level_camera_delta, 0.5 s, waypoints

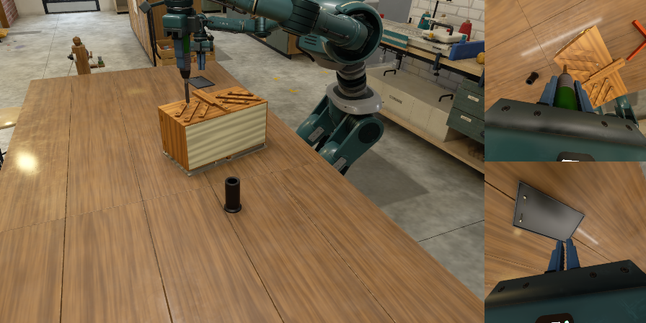R -194 527 1688, 0 97 -23, 96 -7 -29, 6. L -153 275 934, 0 100 0, 23 0 97, 31. Base. Camera 1373, 0 53 85, 100 0 0

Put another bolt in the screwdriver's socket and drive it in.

R475529558523565493502 L496518490500500500470
